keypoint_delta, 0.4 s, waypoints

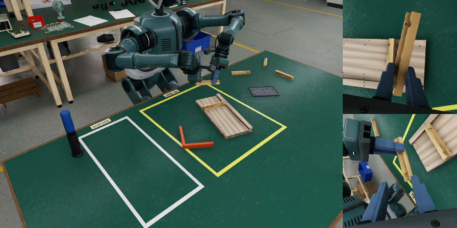R 124 550 1034, 34 64 69, 2 73 -68, 36. L 203 635 1125, -25 91 -32, -19 28 94, 18. Base. Camera 1535, -1 60 80, 100 1 0

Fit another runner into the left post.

R498498496 L501564505500501539500523572
